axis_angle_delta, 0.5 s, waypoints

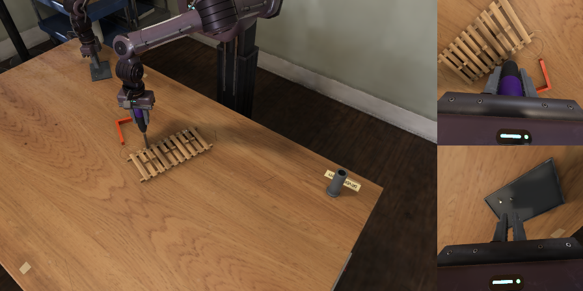R 298 -523 61, -3 6 -100, -84 -53 -1, 8. L 503 17 172, 1 0 -100, 51 -86 0, 31. Base. Camera 994 727 964, -53 -40 -75, -61 79 1

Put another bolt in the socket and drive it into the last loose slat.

right position: -0.1 0.1 -1.2; rotation: -0.01 0.05 -1.00 8.0; gripper: 0.9
left position: 0.1 0.0 0.0; rotation: 0.01 0.97 -0.22 0.2; gripper: 0.0
base: 0.0 0.0 0.0
